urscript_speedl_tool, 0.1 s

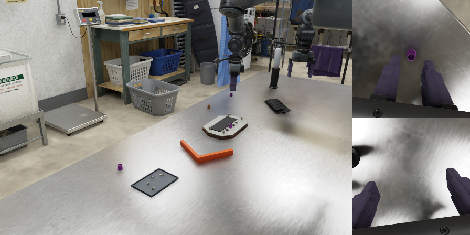R 650 428 1605, 0 100 0, 99 0 -12, 94. L 284 464 1500, -1 100 -1, 12 1 99, 32. Base. Camera 513, 0 39 92, 100 0 0

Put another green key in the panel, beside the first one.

speedl(in_tool([0.000, 0.000, 0.000, 0.00, 0.00, 0.00]), a=5) # right
rq_move(0) # right
speedl(in_tool([-0.014, 0.003, 0.078, 0.00, 0.00, 0.00]), a=5) # left
rq_move(169) # left
set_base([0.000, 0.000, 0.00])
